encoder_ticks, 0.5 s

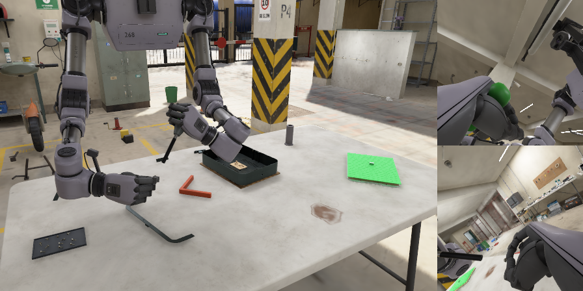R joints 23 11 58 96 -72 -22, 540 -110 231, -23 95 -23, 95 27 13, 0, tips 15 42 108, 21 50 109, 5 45 65, -12 42 58, -28 39 53. L joints 21 -6 63 122 -109 -37, 387 -23 388, -74 -66 15, -48 34 -81, 6, tips 16 -18 127, 19 -33 115, 5 -43 77, -11 -39 75, -26 -36 72. Torso joints 624. Base. Camera 1326 -280 641, -85 39 -37, 42 91 -1
2309,2169,2703,3143,1227,1803,0,15,42,108,21,50,109,5,45,65,-12,42,58,-28,39,53,2288,1979,2760,3437,806,1626,6,16,-18,127,19,-33,115,5,-43,77,-11,-39,75,-26,-36,72,624,0,0,2048

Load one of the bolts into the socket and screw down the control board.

2235,2163,2715,3364,1317,1667,0,16,45,106,21,47,107,5,45,65,-12,42,58,-28,39,53,2289,1979,2761,3435,805,1624,0,15,-24,127,19,-32,115,5,-43,74,-11,-40,66,-27,-37,60,625,0,0,2048
